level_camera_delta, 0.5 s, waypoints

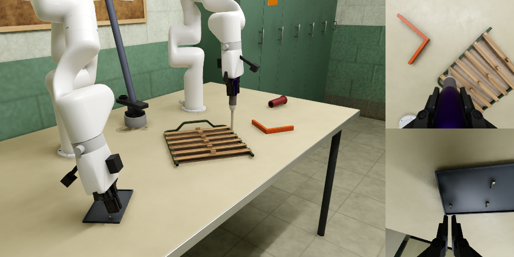R -210 458 665, 25 96 -8, 17 4 98, 6. L 152 313 1209, 7 100 -4, -54 0 -84, 36. Camera 512, -1 37 93, 100 2 0

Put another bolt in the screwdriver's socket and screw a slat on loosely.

R500500500500500500502 L499504499500500500464
